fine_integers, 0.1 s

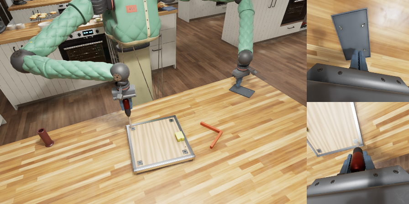R 637 -257 193, 0 0 -100, -17 -99 0, 32. L 567 550 45, 0 0 -100, 3 -100 0, 2. Base. Camera 1390 -357 821, -74 24 -63, 36 93 -7
63673,-25727,19258,31278,-2697,-25,3209,56739,54999,4474,-31375,-408,-7,156,0,0,0

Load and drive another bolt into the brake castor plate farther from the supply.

63597,-25695,19898,31281,-2707,-22,28,56726,55001,4496,-31376,-409,-15,0,2,1,1
